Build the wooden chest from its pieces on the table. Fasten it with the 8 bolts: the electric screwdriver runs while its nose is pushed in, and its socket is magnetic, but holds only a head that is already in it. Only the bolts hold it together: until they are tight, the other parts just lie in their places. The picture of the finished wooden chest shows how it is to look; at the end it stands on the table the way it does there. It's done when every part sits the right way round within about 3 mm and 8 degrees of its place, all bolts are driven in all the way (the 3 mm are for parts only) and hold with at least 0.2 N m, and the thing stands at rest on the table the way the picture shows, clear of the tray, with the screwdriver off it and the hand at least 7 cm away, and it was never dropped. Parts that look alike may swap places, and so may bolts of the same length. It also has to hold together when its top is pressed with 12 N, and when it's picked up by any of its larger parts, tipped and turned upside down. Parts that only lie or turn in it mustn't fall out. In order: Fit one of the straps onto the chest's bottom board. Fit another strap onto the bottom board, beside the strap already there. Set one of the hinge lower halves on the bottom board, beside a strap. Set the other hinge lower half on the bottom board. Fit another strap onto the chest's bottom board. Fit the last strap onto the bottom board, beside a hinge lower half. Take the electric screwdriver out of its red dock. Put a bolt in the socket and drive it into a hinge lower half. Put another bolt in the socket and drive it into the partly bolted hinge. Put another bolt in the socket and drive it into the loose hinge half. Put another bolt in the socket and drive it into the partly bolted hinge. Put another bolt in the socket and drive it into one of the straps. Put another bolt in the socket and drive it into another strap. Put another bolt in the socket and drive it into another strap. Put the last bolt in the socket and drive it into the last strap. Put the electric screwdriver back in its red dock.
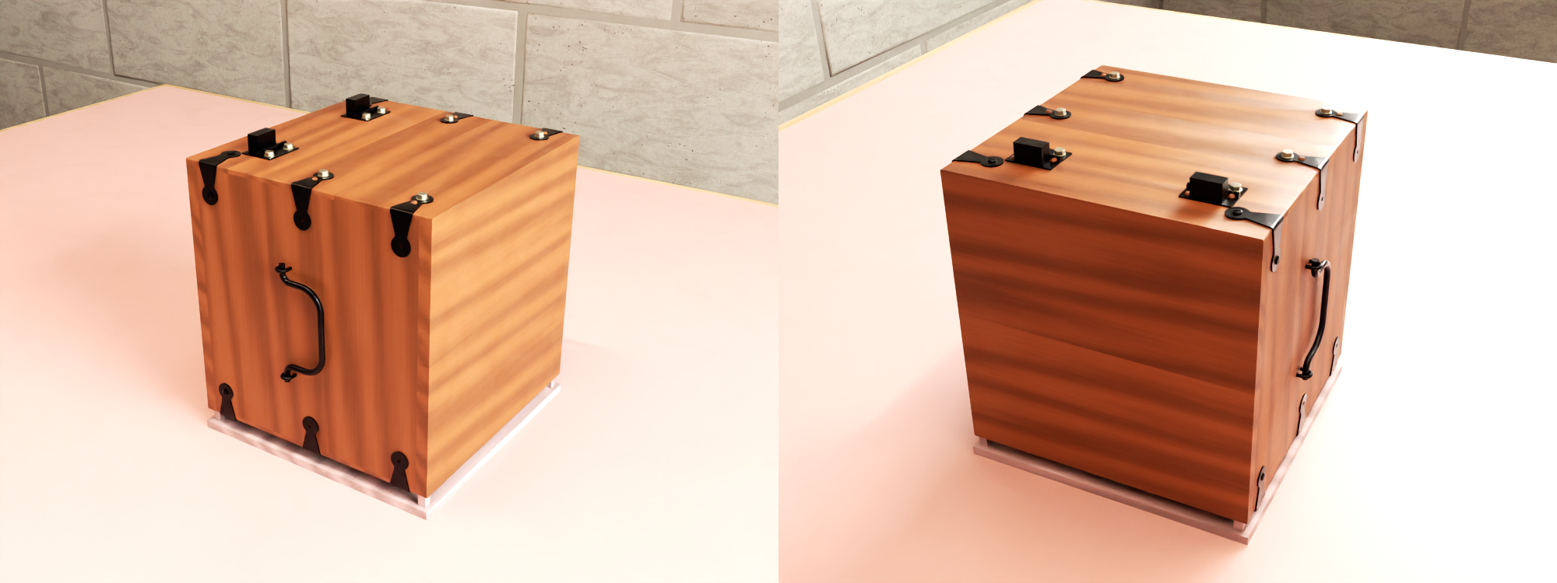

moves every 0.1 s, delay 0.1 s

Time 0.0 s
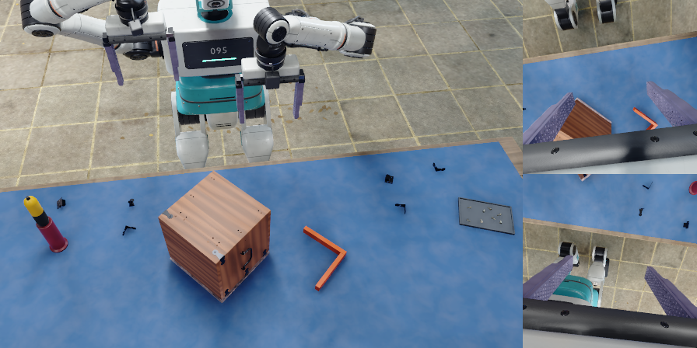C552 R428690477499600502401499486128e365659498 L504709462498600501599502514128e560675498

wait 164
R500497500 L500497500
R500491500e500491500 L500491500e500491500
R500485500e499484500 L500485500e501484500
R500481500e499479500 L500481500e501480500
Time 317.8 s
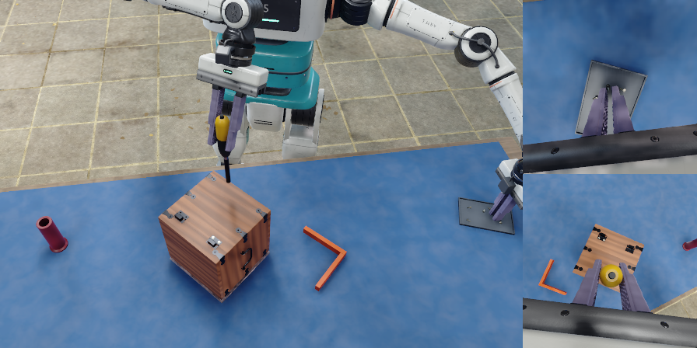C552 R479677411480590462411499545030e428622475 L668775430499600502519502402008e631671485

R508505544500517501500
R506505535500513501500
R504504524500509501500
R503502514501506500500
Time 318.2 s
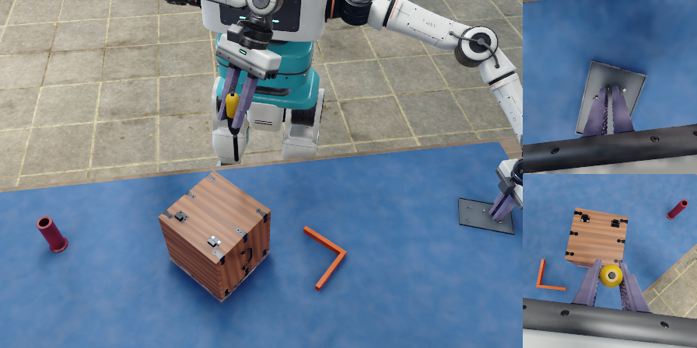C552 R482678429471590467423499564030e431616478 L668775430499600502519502402008e631671485

R502501506
R501500502500501500500
hold
hold
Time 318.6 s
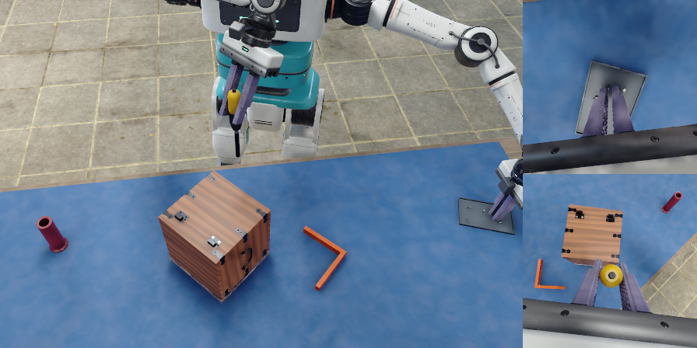C552 R483679432470590468426499567030e432616479 L668775430499600502519502402008e631671485

hold
hold
L500502500500500500491
hold
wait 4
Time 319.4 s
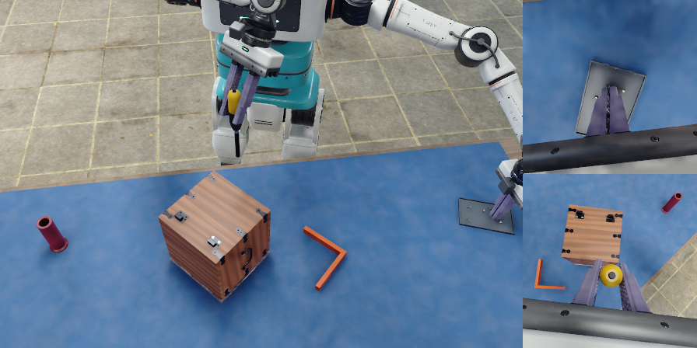C552 R483679432470590468426499567030e432616479 L668775430500600502519502402002e631671485

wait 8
L500501501
L500499501
L499494501500501500500
L492483501500505502500
R500499500 L483474501501511504500
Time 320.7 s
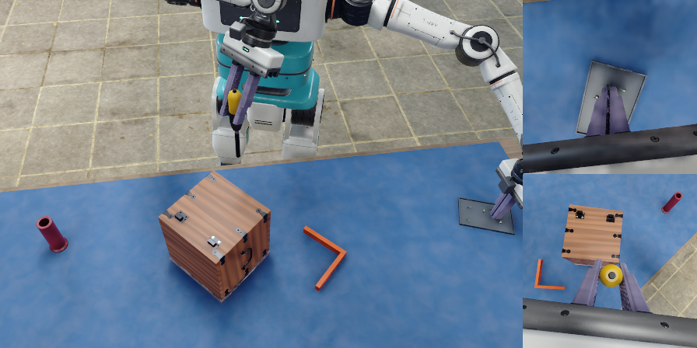C552 R483679432470590468426499567030e432616479 L668774430499600502519502402002e631670486

L468475501502520507500
L454479501502528510500
L449482501501532512500
L448484501500532514500
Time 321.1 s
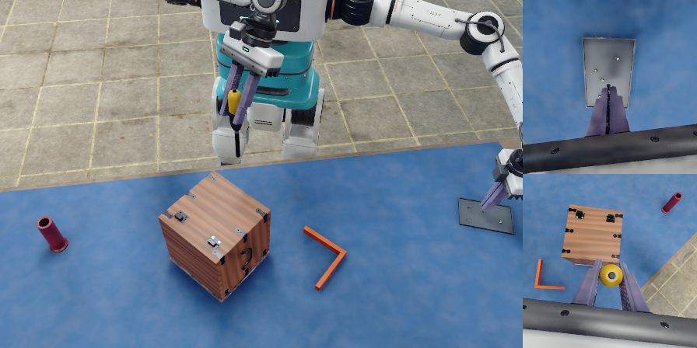C552 R483679432470590468426499567030e432616479 L654764430491599505489504401002e634666493

L446485499498532514500
L445485498496532515500
L446486499495532515500
L446487500494531515500
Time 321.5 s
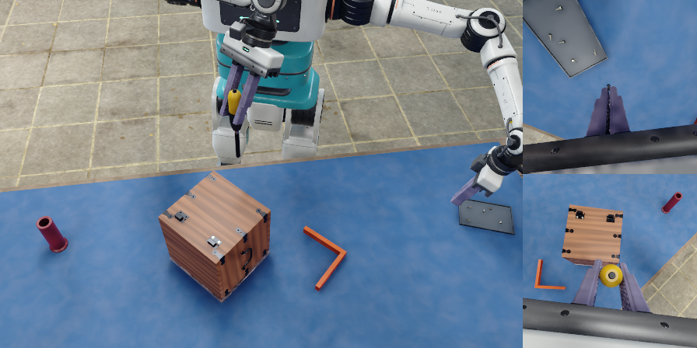C552 R483679432470590468426499567030e432616479 L630757429475596510443494418002e635665494

L446487500493530516500
L446488500492530517500
L447488500490530517500e496498489
L448488500489529517500
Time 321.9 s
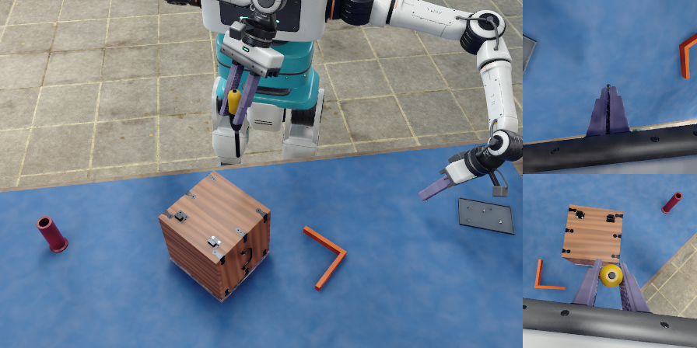C552 R483679432470590468426499567030e432616479 L606751429459590516416469455002e634665491

L447489500487527517500
L446490501486526517500
L446488500485526518500
L446488499485525519500
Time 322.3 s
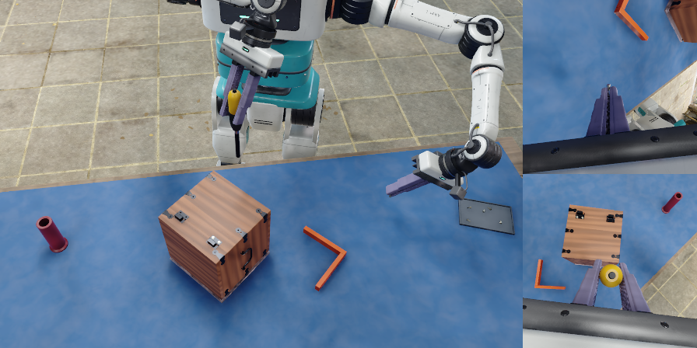C552 R483679432470590468426499567030e432615478 L581746429444581520418443501002e632665486

L447489500484523519500
L448489502482522519500e492504487
L448489502481521519500
L448489501480520519500
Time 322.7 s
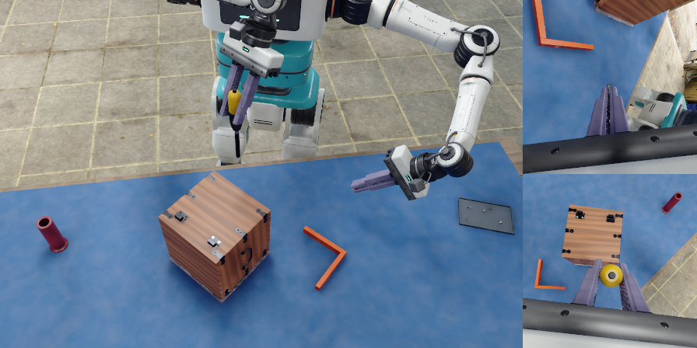C552 R483679431470590468426499567030e432615478 L557740429431568524445429544002e628668480

L448490500480519519500
L448489499480518520500
L447488500479517520500e485513483
L447488501478515520500
